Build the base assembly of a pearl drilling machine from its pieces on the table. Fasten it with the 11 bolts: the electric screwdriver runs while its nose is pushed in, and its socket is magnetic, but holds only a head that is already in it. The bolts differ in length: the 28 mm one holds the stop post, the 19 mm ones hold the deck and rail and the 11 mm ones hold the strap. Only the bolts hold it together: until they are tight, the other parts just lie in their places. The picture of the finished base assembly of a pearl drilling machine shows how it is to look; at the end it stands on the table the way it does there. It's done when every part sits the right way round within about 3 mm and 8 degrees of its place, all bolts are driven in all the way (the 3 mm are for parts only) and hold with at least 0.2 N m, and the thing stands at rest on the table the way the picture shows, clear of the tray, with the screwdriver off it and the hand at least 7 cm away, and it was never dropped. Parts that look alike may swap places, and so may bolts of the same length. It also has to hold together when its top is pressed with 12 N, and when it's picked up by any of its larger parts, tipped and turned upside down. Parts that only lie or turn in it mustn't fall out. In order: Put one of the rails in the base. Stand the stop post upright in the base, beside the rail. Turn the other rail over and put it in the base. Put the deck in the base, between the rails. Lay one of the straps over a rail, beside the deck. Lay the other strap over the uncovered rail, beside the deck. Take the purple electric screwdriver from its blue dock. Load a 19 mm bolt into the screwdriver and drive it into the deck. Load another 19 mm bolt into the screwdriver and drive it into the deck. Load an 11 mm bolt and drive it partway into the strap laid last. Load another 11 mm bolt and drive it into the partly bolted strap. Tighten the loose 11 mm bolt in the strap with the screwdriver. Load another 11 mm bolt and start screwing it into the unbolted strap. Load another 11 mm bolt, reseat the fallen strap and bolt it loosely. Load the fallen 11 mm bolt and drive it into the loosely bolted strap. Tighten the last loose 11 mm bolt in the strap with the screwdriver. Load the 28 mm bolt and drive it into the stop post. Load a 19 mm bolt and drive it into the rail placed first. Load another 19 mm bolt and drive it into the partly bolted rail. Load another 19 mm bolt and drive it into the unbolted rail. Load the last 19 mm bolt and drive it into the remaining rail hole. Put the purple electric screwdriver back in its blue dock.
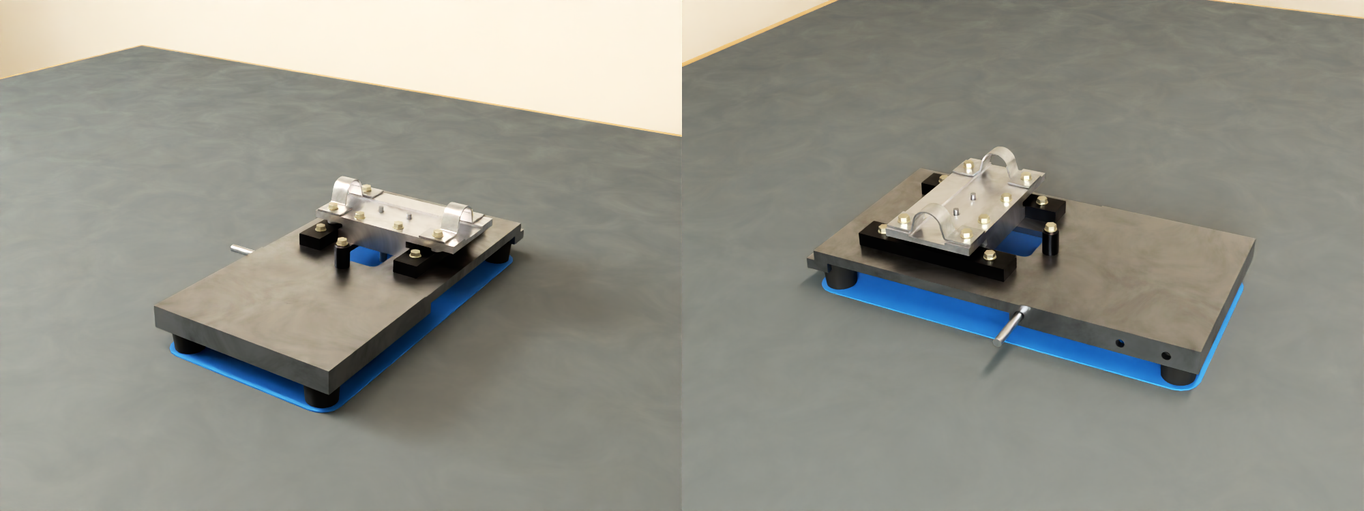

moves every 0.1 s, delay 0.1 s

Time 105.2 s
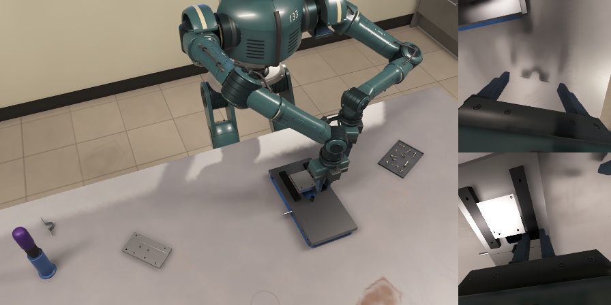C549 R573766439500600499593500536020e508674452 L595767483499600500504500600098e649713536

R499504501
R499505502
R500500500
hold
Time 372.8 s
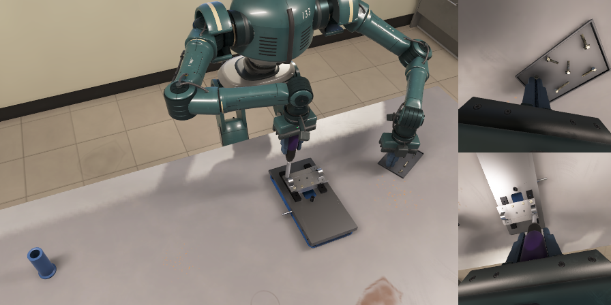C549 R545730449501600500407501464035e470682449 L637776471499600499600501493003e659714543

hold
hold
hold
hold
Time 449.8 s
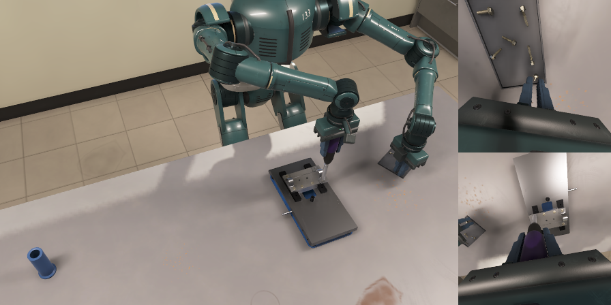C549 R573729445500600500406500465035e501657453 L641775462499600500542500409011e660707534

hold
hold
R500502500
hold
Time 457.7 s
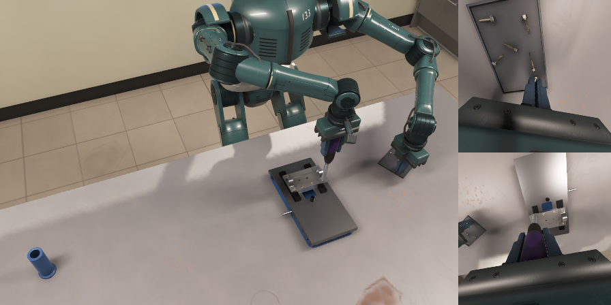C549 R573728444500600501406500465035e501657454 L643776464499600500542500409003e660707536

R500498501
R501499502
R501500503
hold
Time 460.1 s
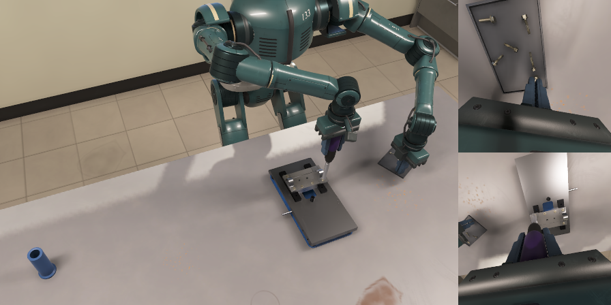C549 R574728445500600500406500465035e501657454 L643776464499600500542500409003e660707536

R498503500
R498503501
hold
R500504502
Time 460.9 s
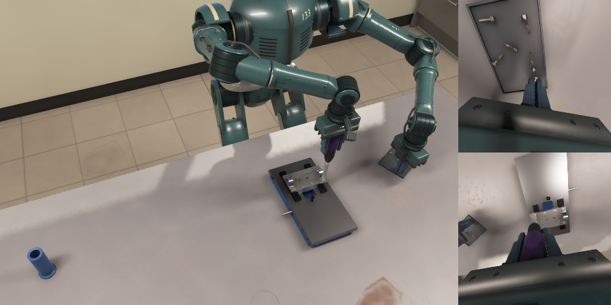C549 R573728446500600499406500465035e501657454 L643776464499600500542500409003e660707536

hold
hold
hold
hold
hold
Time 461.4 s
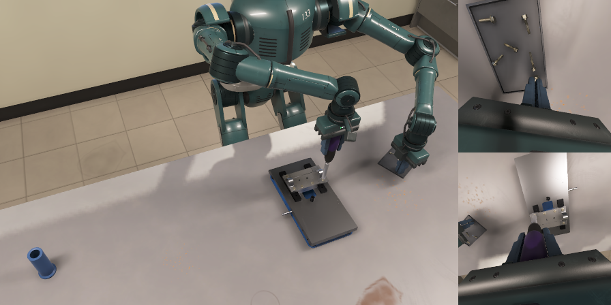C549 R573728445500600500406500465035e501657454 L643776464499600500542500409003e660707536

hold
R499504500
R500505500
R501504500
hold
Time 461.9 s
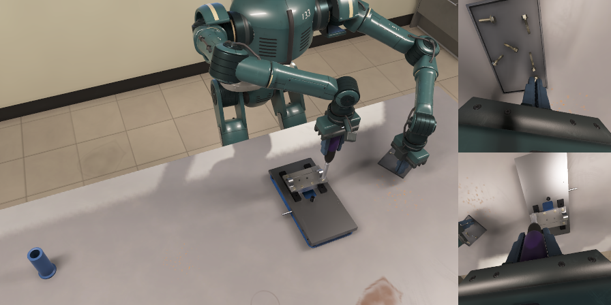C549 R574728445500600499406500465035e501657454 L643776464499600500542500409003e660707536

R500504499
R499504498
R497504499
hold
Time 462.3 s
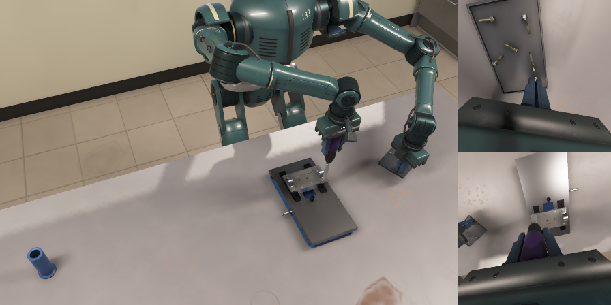C549 R574728445500600499406500465035e501657454 L643776464499600500542500409003e660707536

R497503501
R498504501
R499504501
R501500502
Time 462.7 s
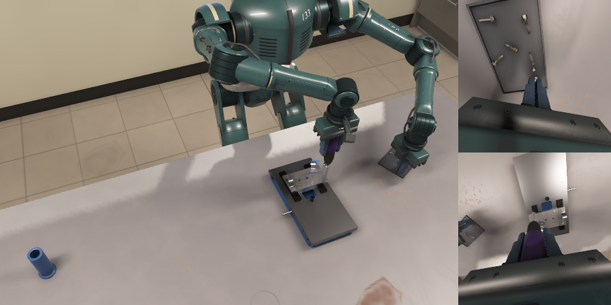C549 R573729445500600500406500465035e500657454 L643776464499600500542500409003e660707536

R502498502
hold
R501499498
hold
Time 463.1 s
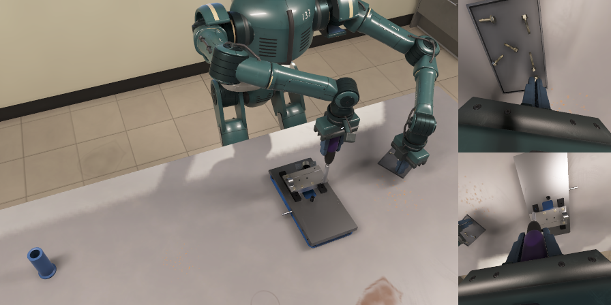C549 R573729446500600500406500465035e501657453 L643776464499600500542500409003e660707536

hold
hold
hold
hold
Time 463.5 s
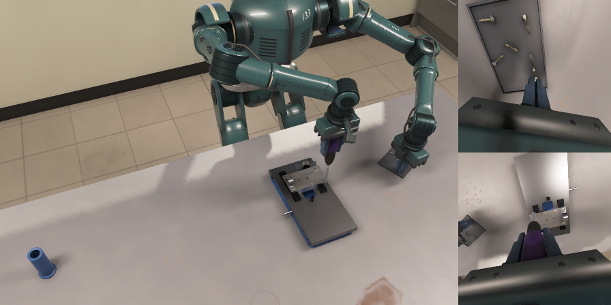C549 R573729445500600500406500465035e501658453 L643776464499600500542500409003e660707536

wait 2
R500500500
R500502500
R500503500
R500503500
R500501500
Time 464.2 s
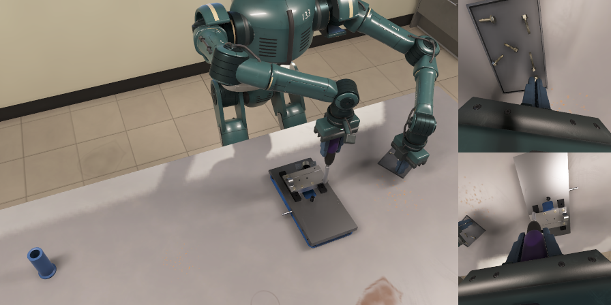C549 R573730445500600500406500465035e501658453 L643776464499600500542500409003e660707536

hold
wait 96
R500496500 L500499500
R500488500 L500495500
R501479501 L499489499499504502500
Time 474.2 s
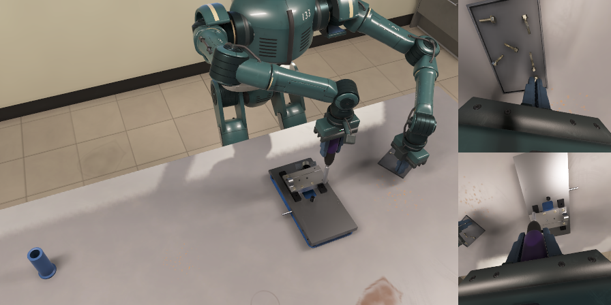C549 R573729445500600500406500465035e501658453 L643775464499600500542500409003e660707536

R505470504501500500500 L495484499497514505500
R509464509e508484509 L490482500494525509500
R515459516502500501500 L483481500491534512500
R518458520503500501500 L478481501487539513500
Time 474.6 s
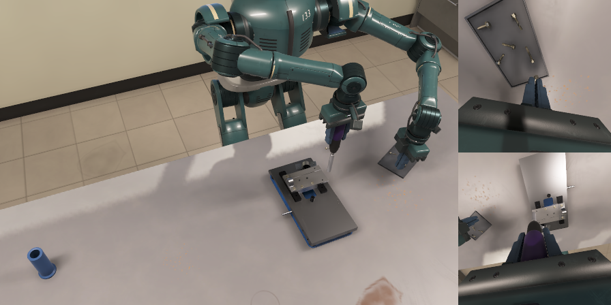C549 R576716448499600501406500465035e502653456 L640769464489599495516497401003e662705539

R520463521503500501500 L476483501484541512500
R518473520502500501500 L476485500482541512500
R515486517502499501500 L476487499479540511500
R510497513 L476488499476538510500
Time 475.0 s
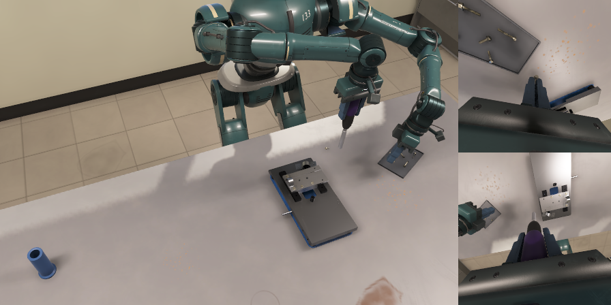C549 R584702457498600505407500464035e510648461 L629761464465592485460471413003e664705545

R504505506 L476489499474537508500
R501507502e500499499 L476489500472536507500
L476488500469535506500
L476488500467533505500
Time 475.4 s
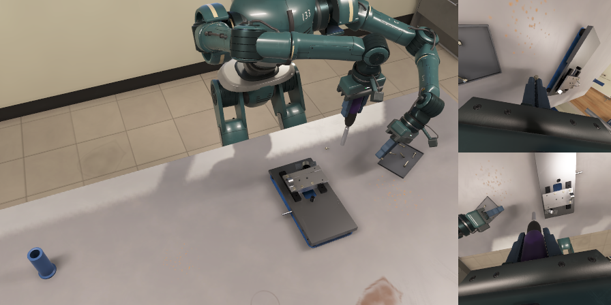C549 R586704459497600506407500464035e513648462 L619756464443578475431438463003e665707551

L476490501466530505500
L476490500464528504500
L476489499462526503500
L475489499460524502500
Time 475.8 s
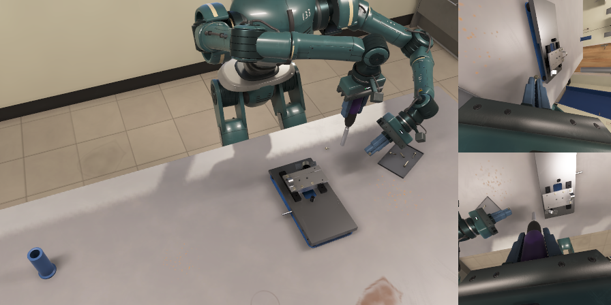C549 R586704459497600506407500464035e512648462 L609751464426559468433432530003e663712555

L475489499458522502500
L474489499458519502500
L473490497459516501500
L473492496463512500500
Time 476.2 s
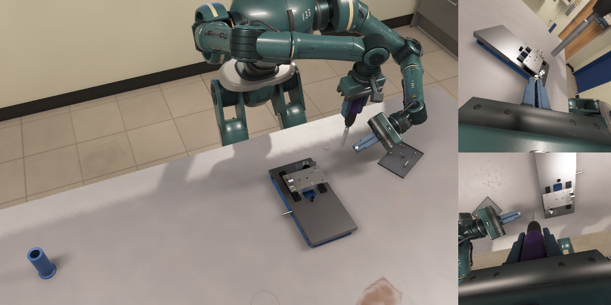C549 R586704459498600506407500464035e512648462 L598746464414534463452466581003e659722558

L475494494471508500500
L478496494482504500500
L483499494492502500500
L488500495
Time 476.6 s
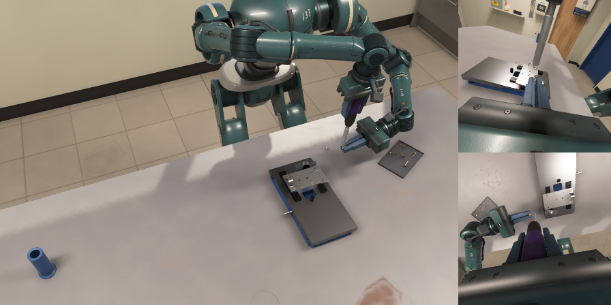C549 R586704459498600506407500464035e512648462 L587744461410520462461499592003e652732556

L494500497
hold
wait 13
R499500501
R499504504
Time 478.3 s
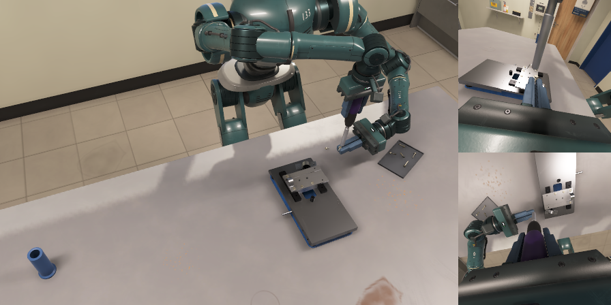C549 R586704459498600506407500464035e512648462 L585744460410520462462499592003e651733554

R499506505
R499506504
R499505501
R500505500
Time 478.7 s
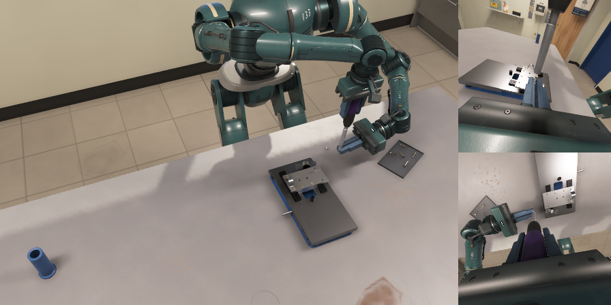C549 R585706461497600506407500464035e512648461 L585744460410520462462499592003e651733554

R500504500
R500504501
R499504501
R499504501
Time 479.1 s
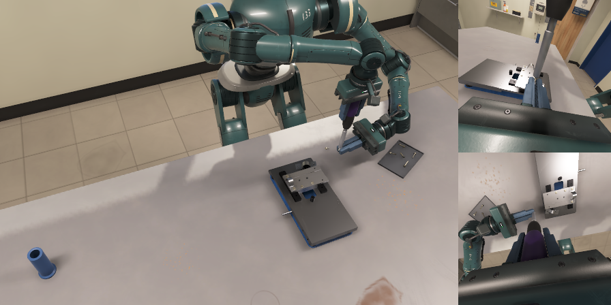C549 R585708461498600506407500464035e512649461 L585745460410520463462499592003e651733554

R499505501
hold
R500505500
R500505500 L500496500
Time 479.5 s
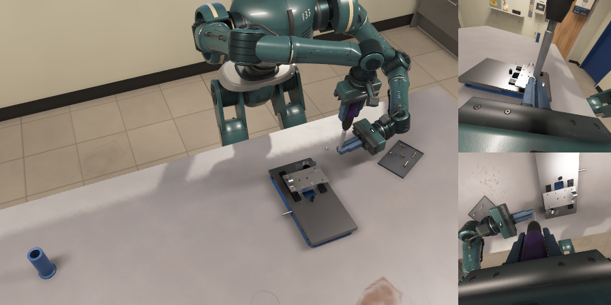C549 R585709461498600506407500464035e512649460 L585745460410521463462499592003e651733554

R500505500
R499506500
R500504500 L500498500499500501500
R500500500
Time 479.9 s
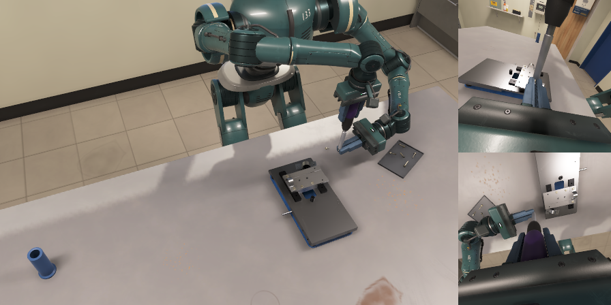C549 R585710461498600507407500464035e512650460 L585744460410521463462499592003e651732554

R500498500
hold
hold
R500501500
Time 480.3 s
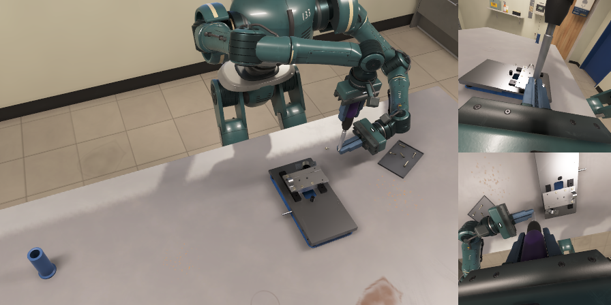C549 R585709461497600506407500464035e512649460 L585744460410520462462500592003e651733554

hold
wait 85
L500499500500500501515
L500499500500500500510
hold
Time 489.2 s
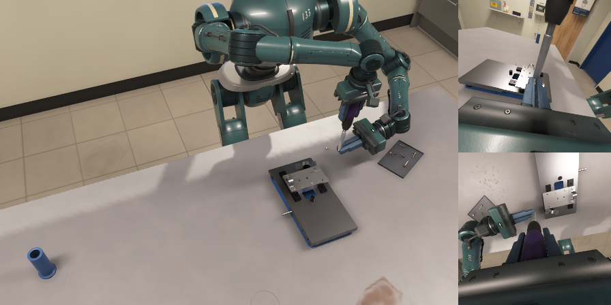C549 R585709461498600506407500464035e512649460 L585744460409520462462499592005e651733554

R500501502501500500500
hold
R497499500 L504500502
R493496497 L509501505
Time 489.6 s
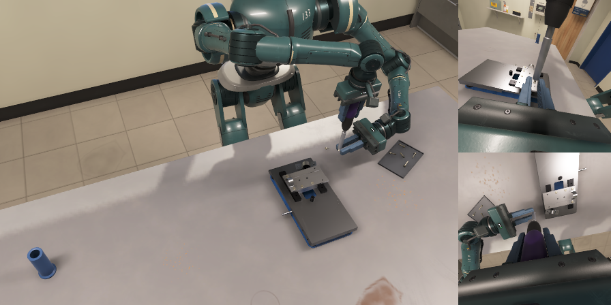C549 R585710461498600506407500464035e512650460 L585744460410520462461500592013e651733554

R487495494 L506502506501500493500
R480494491 L496504506502500482500
R469492487e470493495 L483505505504502471500
R459491484 L473507503505503464500
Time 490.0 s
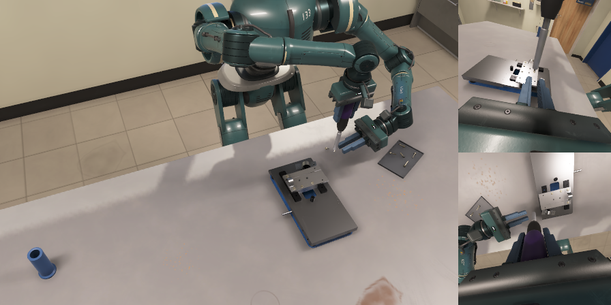C549 R580708459498600506407500464035e506649459 L586745462413532463462503592013e654728555

R453492483 L469508500506504460500
R451494483 L469509498507504459509
R451495482e454499499 L473508497508505459500
R451495481 L475507498510506459500
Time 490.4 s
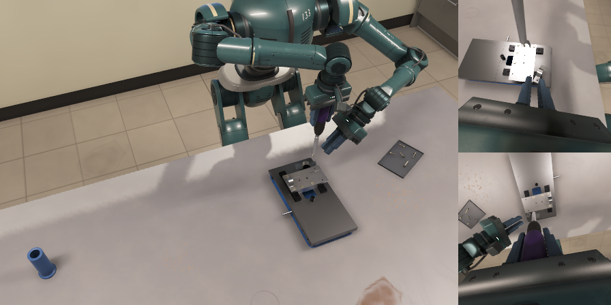C549 R560705451498600506407500464035e487647456 L574748463443577473473514595018e654717534

R450494481 L476506498511507461500
R450494480e456505507 L476507499511507464500
R451493481 L479509500510507469500
R452493483 L484511501509506476500
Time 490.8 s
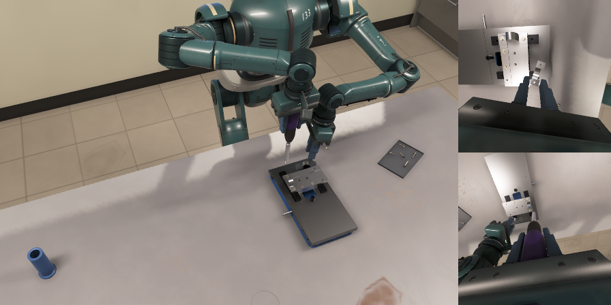C549 R539703443498600506407501464035e467649458 L563752462493599490491510599022e632707503

R453496483e464507511 L490512501507503484500e465487481
R455499484 L495512501503501492500
R459502486 L498509500501501498500e494495497
R465505487
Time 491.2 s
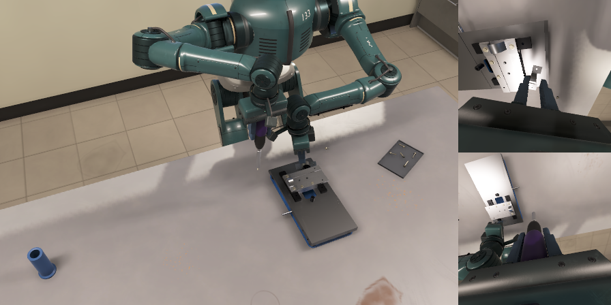C549 R518702435498600506407501464035e451653462 L558757462520598499498501600022e616702494

R474506489
R483507493
R491504497
R497501499
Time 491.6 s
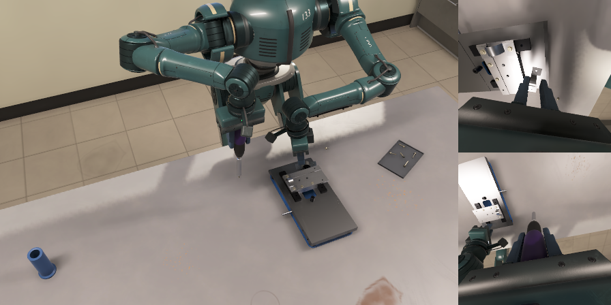C549 R506705431498600506407500464035e443657465 L558758462519598499499501600022e616701493

hold
hold
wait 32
L500501501
L501502501500500499500
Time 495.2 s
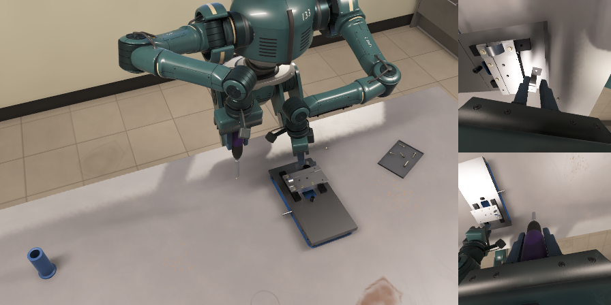C549 R505705431498600506407500464035e442657465 L558758462519598499499501600022e616701493

L501504500
L501504500500499499500
L501505500
L501505501500500499500
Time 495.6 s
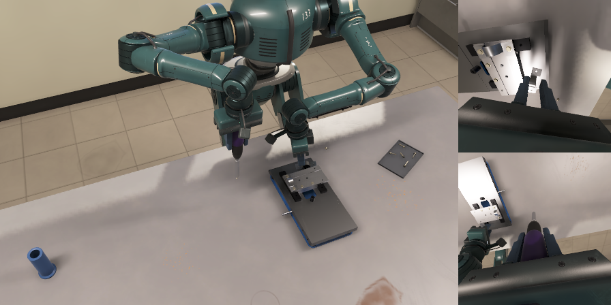C549 R505705431498600506407500464035e442657465 L558759462521598500498501600022e615702493

L501505501
L501504500
L501504499
L501505500
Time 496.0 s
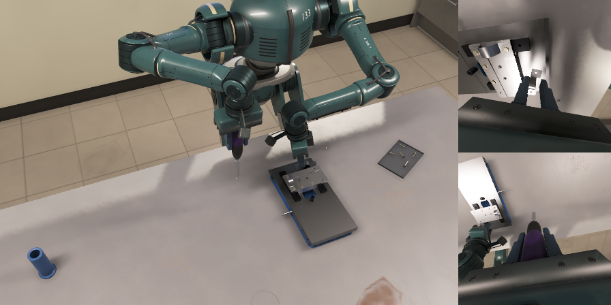C549 R505705431498600506407500464035e442657465 L559762462521598500498501600022e615703494

L501505500
L501505499
L501505499
L501505500
